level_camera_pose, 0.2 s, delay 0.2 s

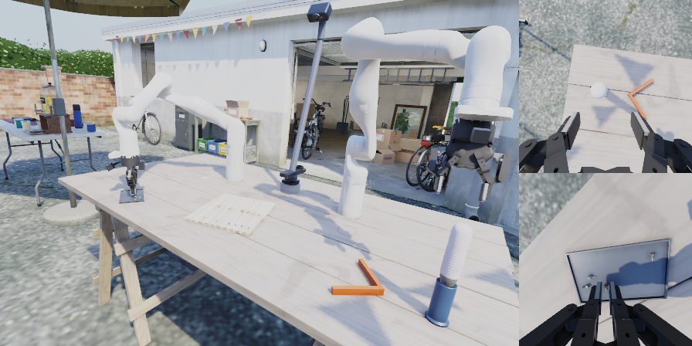R -521 422 1125, 5 100 -6, -25 8 96, 10. L 441 169 556, -16 94 -30, -87 0 49, 71. Camera 466, 2 27 96, 100 -6 0
R370606531505600494475508596010 L610542389484594470413500549071

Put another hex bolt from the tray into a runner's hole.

R369609531505600494474507596010
